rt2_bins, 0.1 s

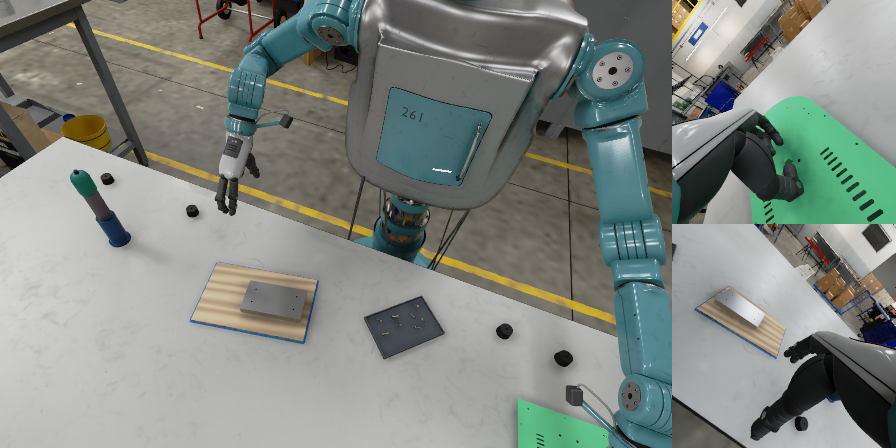R 312 -353 891, -8 0 -100, 100 0 -8, 96, tips 15 -12 123, 21 106 124, 4 106 125. L 604 420 782, 6 0 -100, -100 -6 -6, 20, tips 17 -23 107, 17 -71 108, 6 -44 74. Base. Camera 785 24 1490, -61 -19 -77, -37 93 7

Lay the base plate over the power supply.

0 128 128 128 128 128 128 0 128 128 128 128 128 128 128 128 128 128 128 126 128 128 128 203 128 128 128 128 128 128 128 128 128 128 128 128
